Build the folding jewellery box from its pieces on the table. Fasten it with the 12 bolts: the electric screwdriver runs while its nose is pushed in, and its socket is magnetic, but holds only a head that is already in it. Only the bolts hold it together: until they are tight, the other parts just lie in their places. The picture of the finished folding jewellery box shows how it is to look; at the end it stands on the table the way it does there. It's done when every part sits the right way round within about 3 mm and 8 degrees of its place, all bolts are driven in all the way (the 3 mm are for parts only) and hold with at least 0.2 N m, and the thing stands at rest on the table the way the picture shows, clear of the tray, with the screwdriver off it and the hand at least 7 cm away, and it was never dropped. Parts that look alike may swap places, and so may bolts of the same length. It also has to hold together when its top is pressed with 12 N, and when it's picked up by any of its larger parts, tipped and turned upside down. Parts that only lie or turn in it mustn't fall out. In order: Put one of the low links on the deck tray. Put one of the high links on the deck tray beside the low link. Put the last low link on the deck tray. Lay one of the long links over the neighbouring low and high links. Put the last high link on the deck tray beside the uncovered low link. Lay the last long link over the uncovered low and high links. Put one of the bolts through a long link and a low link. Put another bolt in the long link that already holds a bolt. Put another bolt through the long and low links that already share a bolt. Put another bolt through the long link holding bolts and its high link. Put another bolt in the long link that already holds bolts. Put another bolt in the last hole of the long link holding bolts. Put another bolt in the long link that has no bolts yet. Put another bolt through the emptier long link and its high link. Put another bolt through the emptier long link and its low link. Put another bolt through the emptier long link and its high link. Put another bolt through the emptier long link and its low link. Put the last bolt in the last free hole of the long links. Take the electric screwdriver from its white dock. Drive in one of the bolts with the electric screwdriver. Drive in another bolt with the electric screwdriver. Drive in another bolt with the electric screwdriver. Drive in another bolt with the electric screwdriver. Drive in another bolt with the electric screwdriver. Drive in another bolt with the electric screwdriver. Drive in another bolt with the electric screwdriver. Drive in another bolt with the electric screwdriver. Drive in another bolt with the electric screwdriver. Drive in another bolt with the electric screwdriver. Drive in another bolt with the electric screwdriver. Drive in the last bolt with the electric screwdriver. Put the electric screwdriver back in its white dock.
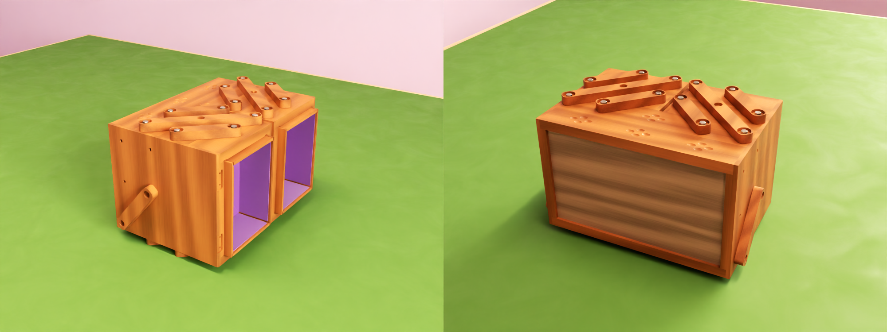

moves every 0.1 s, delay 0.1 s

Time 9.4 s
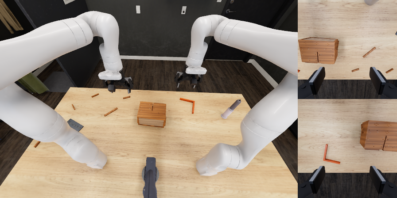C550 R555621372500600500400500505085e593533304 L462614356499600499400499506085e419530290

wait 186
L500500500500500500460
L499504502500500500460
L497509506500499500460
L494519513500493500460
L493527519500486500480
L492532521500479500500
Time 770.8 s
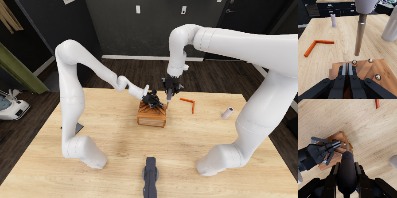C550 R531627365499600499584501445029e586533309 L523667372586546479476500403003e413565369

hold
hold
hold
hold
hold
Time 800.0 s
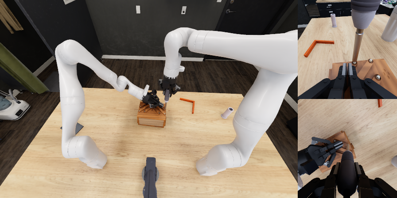C550 R528631366500600498584499445029e585535315 L523667372586546479476500403005e414565369

R501504501
R501503501
hold
R501503501
hold
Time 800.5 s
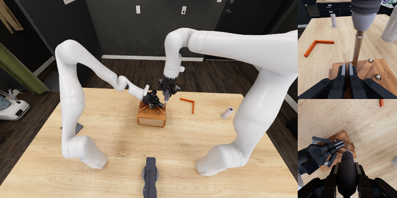C550 R528631366499600498584500445029e585535314 L523667372586546479476500403005e413565369

hold
hold
R501503501
hold
hold
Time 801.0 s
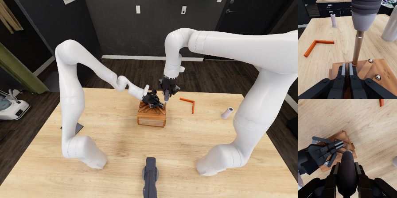C550 R528631366499600498584500445029e585535314 L523667372586546479476500403005e413565369

hold
hold
hold
hold
hold
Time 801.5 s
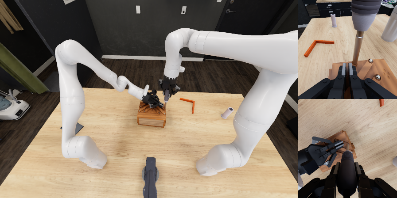C550 R528631366499600499584500445029e585535314 L523667372586546479476500403005e414565369

hold
hold
R500504502
hold
hold
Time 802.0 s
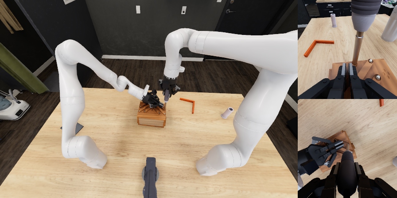C550 R528631366499600498584500445029e585535315 L523667372586547479476500403004e414565369

hold
R500504501
hold
hold
R501504501
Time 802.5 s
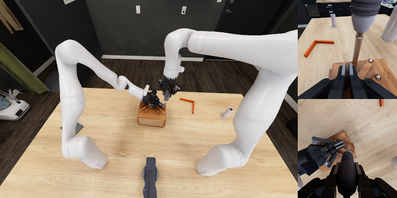C550 R528632366499600498584500445029e585535315 L523667372586546479476500403004e413565369

hold
hold
hold
hold
R500504502
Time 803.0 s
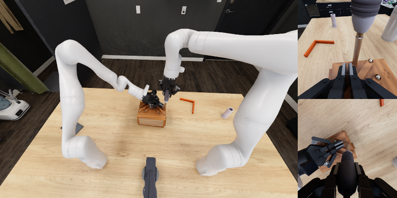C550 R528632366499600498584500445029e585535314 L523667372586546479476500403005e413565369

hold
hold
R501504501
hold
hold
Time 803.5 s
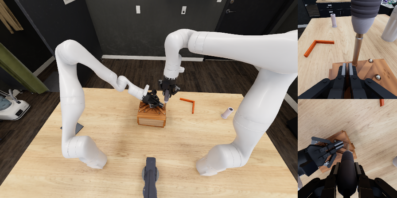C550 R528632366499600498584500445029e585535314 L523667372586546479476500403004e413565369

R500504501
hold
hold
R501505502
hold
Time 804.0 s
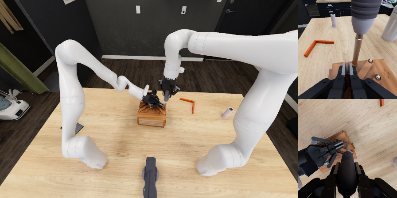C550 R528632366499600498584500445029e585535315 L523667372586546479476500403004e414565369

hold
hold
R500504501
hold
hold
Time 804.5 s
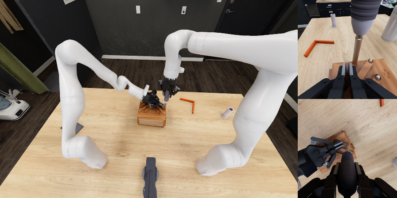C550 R528632366500600498584499445029e585535315 L523667372586546479476500403005e413565369

R500504502501500501500
hold
hold
hold
hold
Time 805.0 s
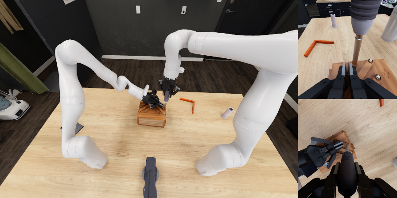C550 R528632366499600498584499445029e585535315 L523667372586546479476500403005e414565369

hold
hold
hold
hold
hold
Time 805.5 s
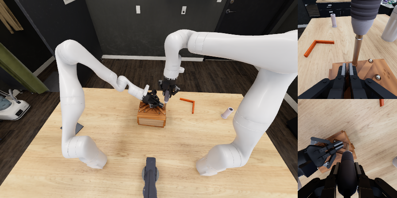C550 R528632366499600498584499445029e585535315 L523667372586546479476500403005e414565369

hold
hold
hold
hold
hold
